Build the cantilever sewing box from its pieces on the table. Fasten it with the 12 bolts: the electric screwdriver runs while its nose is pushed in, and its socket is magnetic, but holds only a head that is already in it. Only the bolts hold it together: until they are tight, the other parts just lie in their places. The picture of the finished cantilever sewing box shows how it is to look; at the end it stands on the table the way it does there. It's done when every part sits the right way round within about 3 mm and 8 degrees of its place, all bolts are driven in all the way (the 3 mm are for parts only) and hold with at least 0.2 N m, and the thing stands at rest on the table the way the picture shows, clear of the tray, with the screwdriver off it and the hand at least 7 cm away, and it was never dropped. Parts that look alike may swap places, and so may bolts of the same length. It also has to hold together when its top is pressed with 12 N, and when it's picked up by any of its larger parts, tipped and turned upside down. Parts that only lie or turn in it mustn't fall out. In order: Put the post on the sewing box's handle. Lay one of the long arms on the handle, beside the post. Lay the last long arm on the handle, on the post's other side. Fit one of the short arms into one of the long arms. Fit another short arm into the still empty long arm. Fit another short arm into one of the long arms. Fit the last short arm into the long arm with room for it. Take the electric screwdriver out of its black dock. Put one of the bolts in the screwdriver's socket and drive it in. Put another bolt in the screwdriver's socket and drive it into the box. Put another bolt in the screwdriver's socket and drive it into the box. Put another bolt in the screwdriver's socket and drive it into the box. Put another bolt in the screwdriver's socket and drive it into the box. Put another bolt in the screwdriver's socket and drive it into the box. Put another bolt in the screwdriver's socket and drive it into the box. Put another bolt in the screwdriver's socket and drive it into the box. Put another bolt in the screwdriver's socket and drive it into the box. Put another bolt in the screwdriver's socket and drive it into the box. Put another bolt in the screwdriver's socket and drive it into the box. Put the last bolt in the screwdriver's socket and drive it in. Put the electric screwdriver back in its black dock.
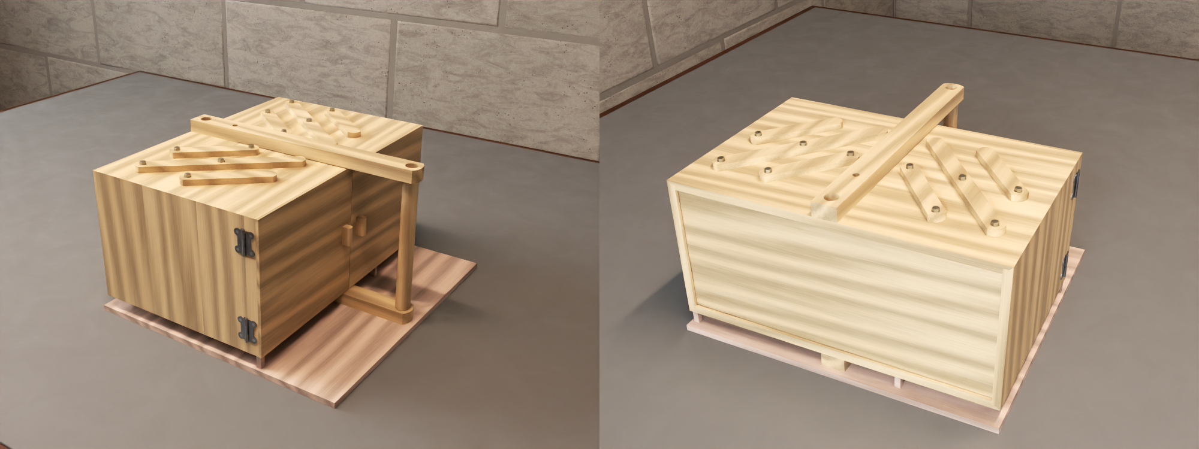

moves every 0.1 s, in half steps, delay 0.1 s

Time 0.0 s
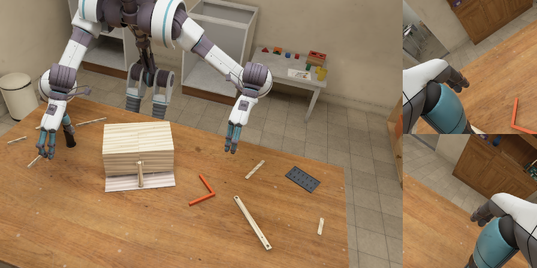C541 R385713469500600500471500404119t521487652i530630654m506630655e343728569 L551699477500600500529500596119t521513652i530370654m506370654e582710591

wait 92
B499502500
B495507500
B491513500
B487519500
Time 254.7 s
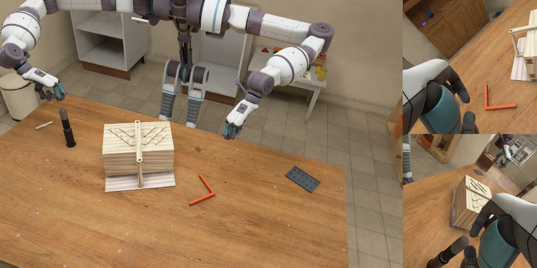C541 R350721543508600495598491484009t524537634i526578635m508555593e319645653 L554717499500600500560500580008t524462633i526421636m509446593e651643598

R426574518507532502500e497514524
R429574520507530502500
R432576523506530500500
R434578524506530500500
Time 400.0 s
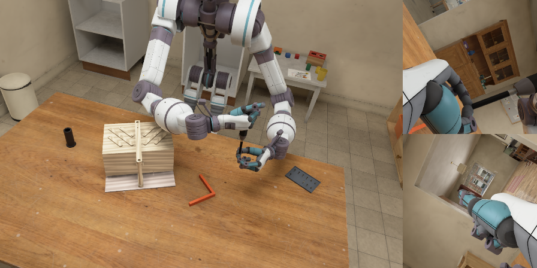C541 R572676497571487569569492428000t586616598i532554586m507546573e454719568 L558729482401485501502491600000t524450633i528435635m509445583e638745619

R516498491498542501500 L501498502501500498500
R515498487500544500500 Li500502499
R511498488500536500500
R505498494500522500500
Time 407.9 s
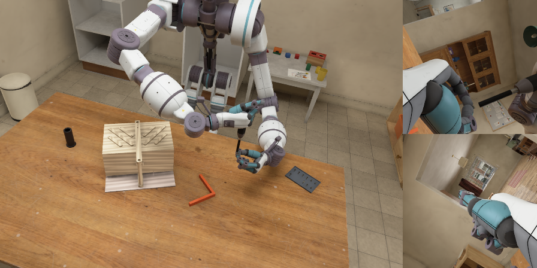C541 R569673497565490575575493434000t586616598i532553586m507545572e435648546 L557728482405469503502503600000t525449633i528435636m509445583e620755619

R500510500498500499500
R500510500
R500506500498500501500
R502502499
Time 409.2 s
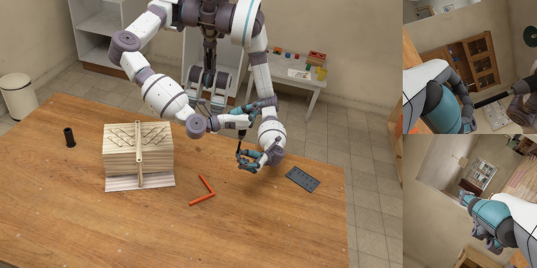C541 R570675498565490575575492434000t586616598i532553586m507545572e436650546 L557729481405469503502503600000t525449633i528435636m509445583e620755619

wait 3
R500500500 L501500502504500493500e535484500
L503498503510500484500
L505496503513500481500
R502500499 L503496503515500481500
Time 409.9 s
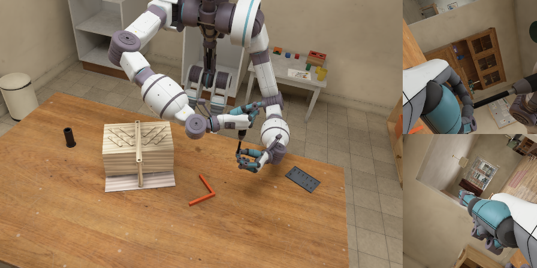C541 R570675498565490575575492434000t586616598i532553586m507545572e436650546 L558729482403476502502498600000t525449633i528435636m509445583e626752619

R505502494500514500500 L501498504512500484500
R509500489499530498500e460514514 L501498502509500487500
R511502488498540501500 L499498502504500493500
R511500488498542501500
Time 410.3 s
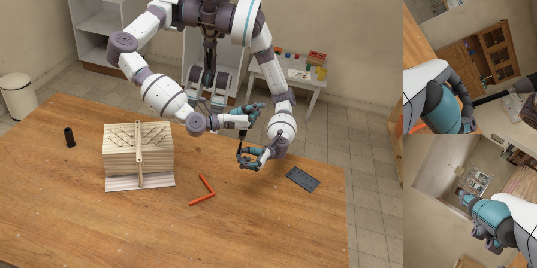C541 R572675496574490566566491425000t586616598i532553586m507545572e433651547 L558729482401486500502490600000t524449633i528435636m509445583e640744619

R511500488500542500500
R510500486500540500500
R505498490500528500500
R501500498501514502500i500501496
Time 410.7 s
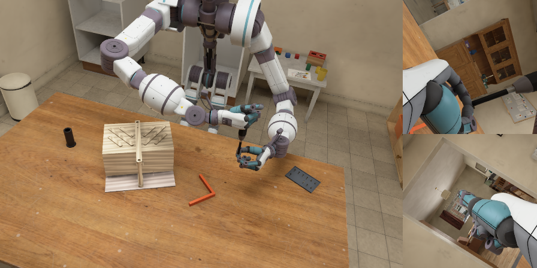C541 R575675492589490544543491410000t586616598i532553586m507545572e424663552 L558729482401486500502490600000t525449633i528435636m509445583e642743618

hold
hold
R500500500
hold
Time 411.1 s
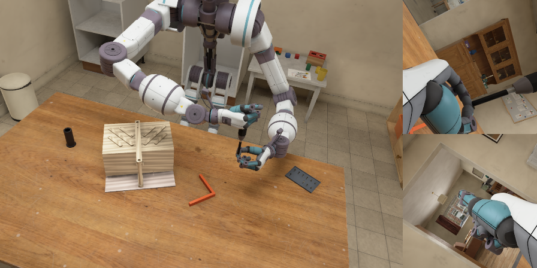C541 R575676492591490541541491409000t586616598i532553586m507545572e422667553 L558729482401486500502490600000t524449633i528435636m509445583e642743618

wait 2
R501498502
R502500501
R502500499
R502498499
R500494500
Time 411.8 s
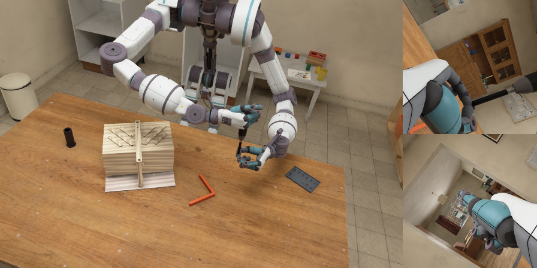C541 R576676492591490541540491409000t586616598i532553586m507545572e423667553 L558729482401486500502490600000t525449633i528435636m509445583e642744618

R498490501
R498486501
R499480502
R501476502
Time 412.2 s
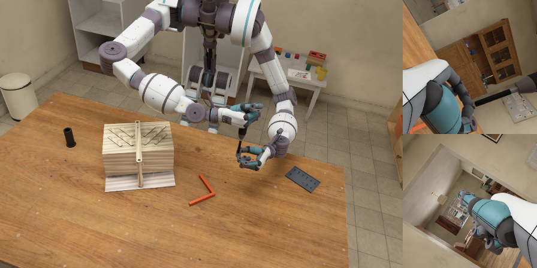C541 R575674492591490541540492409000t586616598i532553586m507545572e422666553 L558729482401486500502490600000t525449633i528435636m509445583e642743618

R500478500
hold
hold
hold
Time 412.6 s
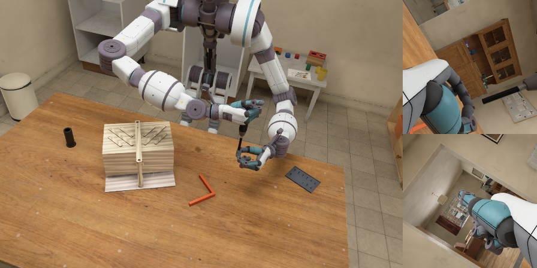C541 R576670492591490541540492409000t586616598i532553586m507545572e422664553 L558729482401486500502490600000t525449633i528435636m509445583e642743618

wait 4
L500500500
hold
hold
hold
R497500505499490502500 L500500500497500503500
R492502509499478502500 L498500501494500508500
